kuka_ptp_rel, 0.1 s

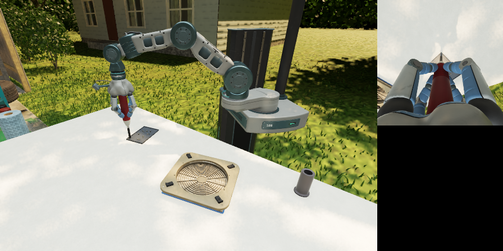R joints 76 28 46 64 -3 70 113, -6 -639 144, 2 1 -100, -83 56 -1, 27, tips 0 -20 157, 23 0 156, 0 25 156, -23 0 157. Torso joints 563. Base. Camera 879 -498 523, -87 15 -47, 17 98 0

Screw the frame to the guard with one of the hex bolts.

PTP_REL {A1 -1.56, A2 2.60, A3 -2.85, A4 4.42, A5 -0.83, A6 -3.31, A7 -0.35}
GRIP(12.0)
